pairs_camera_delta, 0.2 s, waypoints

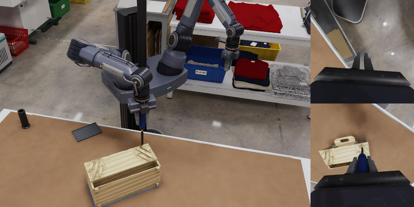R -58 76 1311, -2 78 62, 95 -19 27, 30. L 402 -197 1681, -3 79 61, 67 -44 60, 11. Base. Camera 1186, 2 -79 -62

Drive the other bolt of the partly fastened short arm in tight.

R: position x=+0 y=-1 z=+0 grip=-29 | L: position x=+0 y=+0 z=+0
